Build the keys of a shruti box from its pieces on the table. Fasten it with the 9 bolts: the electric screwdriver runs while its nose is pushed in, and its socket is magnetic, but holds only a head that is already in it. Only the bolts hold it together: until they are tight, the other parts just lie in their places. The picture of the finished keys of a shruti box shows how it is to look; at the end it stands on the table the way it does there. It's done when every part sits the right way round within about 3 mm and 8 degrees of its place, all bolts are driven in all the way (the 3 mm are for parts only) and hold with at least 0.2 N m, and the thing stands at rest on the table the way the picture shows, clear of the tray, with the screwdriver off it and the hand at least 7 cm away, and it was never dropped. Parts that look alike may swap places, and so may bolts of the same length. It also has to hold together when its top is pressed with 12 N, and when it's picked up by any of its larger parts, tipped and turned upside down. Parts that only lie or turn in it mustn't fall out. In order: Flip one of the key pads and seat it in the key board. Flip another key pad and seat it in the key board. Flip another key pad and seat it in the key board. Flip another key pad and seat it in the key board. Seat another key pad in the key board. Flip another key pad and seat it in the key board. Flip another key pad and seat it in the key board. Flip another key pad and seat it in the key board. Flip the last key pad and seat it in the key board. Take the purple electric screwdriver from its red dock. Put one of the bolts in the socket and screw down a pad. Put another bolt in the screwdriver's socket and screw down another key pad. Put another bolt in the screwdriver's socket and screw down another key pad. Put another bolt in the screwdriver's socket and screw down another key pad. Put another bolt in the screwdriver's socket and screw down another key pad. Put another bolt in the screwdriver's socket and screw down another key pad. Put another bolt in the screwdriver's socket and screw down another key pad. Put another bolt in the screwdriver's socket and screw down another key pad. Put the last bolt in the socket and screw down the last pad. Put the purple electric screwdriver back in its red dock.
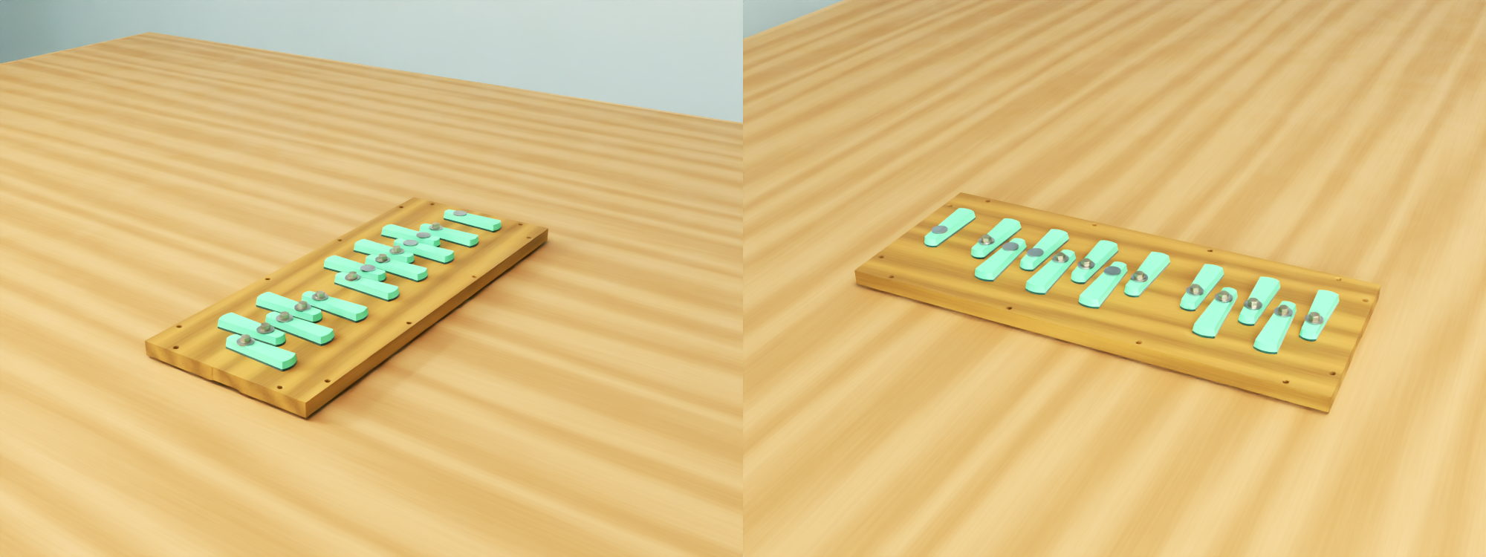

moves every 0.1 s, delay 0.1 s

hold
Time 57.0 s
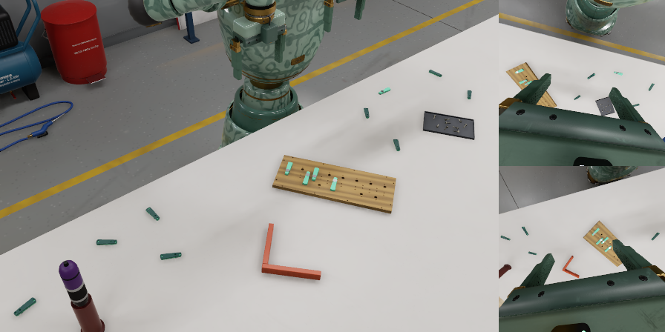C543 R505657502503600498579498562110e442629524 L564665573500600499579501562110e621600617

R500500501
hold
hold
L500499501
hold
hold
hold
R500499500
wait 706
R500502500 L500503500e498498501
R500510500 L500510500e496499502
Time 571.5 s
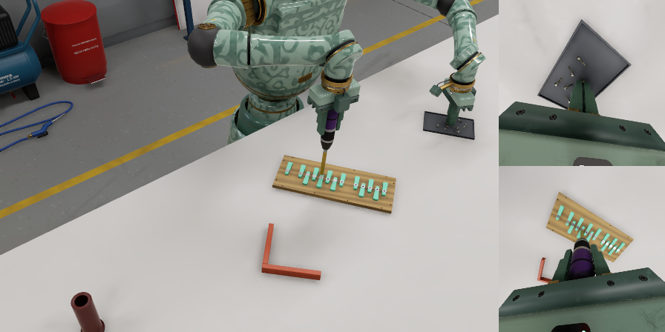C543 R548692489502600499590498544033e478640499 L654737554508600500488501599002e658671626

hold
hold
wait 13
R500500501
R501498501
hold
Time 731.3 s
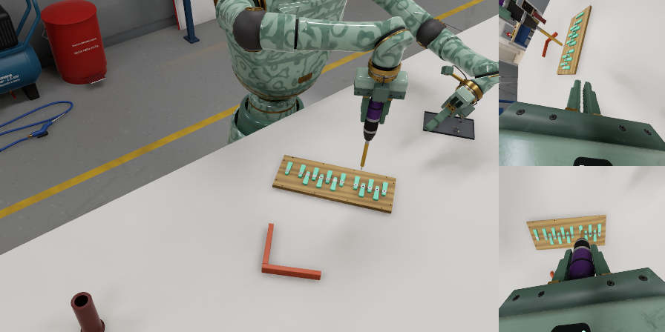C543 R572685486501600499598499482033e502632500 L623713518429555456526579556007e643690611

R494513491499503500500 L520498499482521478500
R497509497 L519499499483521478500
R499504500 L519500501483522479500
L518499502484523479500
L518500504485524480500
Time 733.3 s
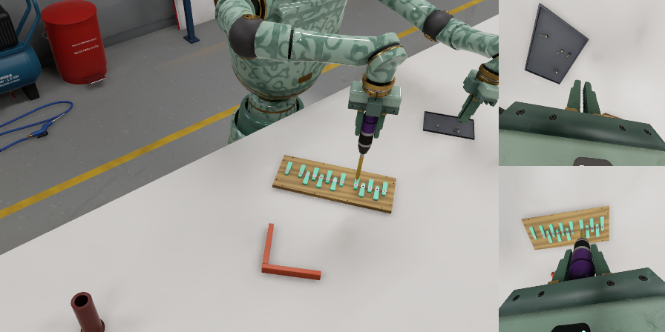C543 R570690484501600498598499480033e501634499 L653719538476597495495493400007e646683609

L504506520499533491500
L505506521500533491500
L504507520501532492500e506503513
L503509518502527494500e507501514
L502513515502520496500e506502512
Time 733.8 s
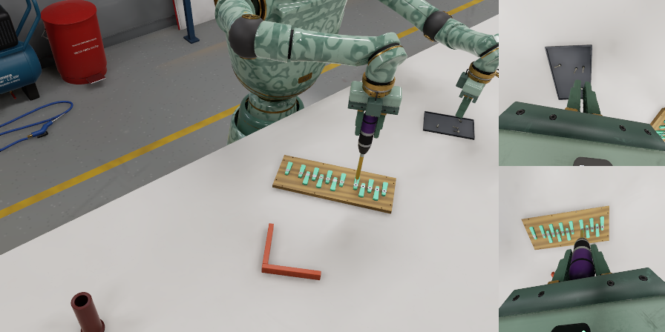C543 R570690484501600498598499480033e501634499 L655723548491600505440499420007e648686616

L501516509501512497500
L501515505500506498500
L499511501
L499507500
L499503500500500500500
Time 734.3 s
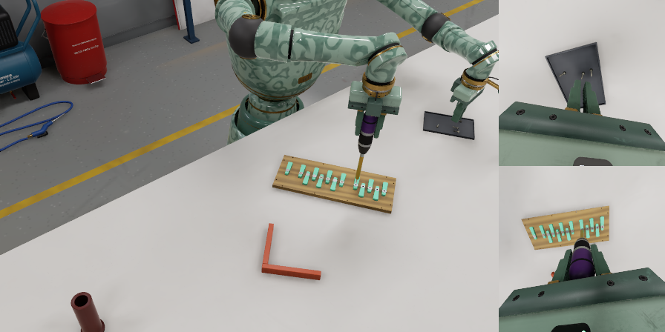C543 R570690484501600498598499480033e500634499 L656730550495600506431501428007e648690618

hold
hold
L500499501
hold
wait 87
R499500500 L500501501
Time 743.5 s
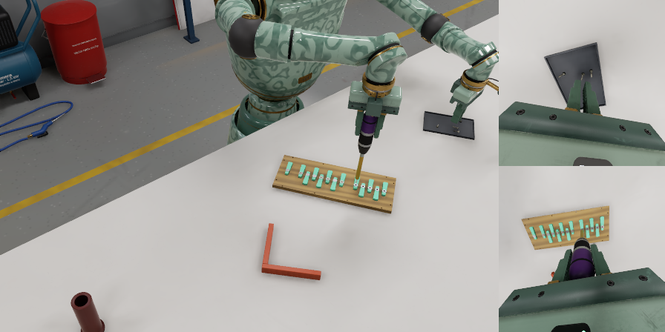C543 R570690484501600498598499480033e500634499 L656730550495600506431501428007e648690618

L500503501
R500502500 L499507500
R500503501 L499510500
R500503501 L500510501
L500508501
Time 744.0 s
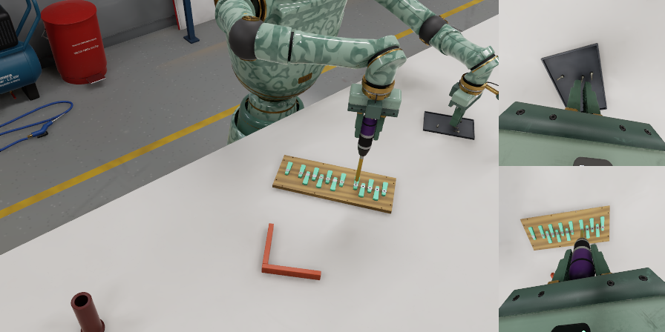C543 R570692484501600498598499480033e501635499 L656734550495600507431501428007e647691618

R499499501 L499505501
R499499501 L499503500
R499500500 L500502500
R500501500
L500500501
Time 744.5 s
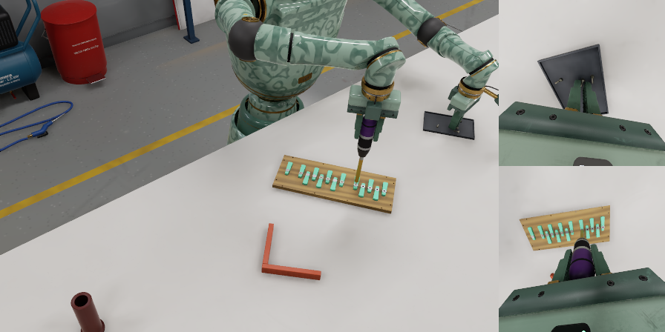C543 R570692484501600498598499480033e500636499 L656737550495600506431501428007e646693618

R500500501
R500499501
L500500501500500500493
hold
hold
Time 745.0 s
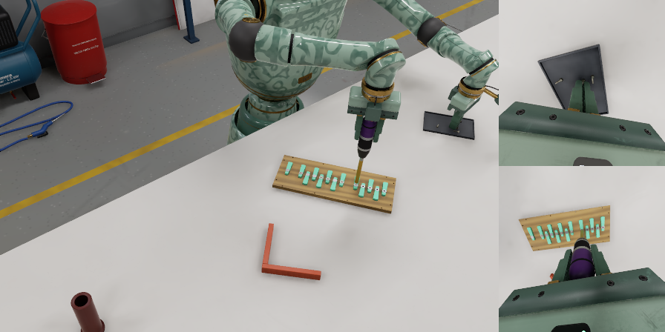C543 R570693484501600498598499480033e501636499 L656737550495600506431501428002e646693618

hold
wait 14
R500499501
R499501501
R499502501
R499502501
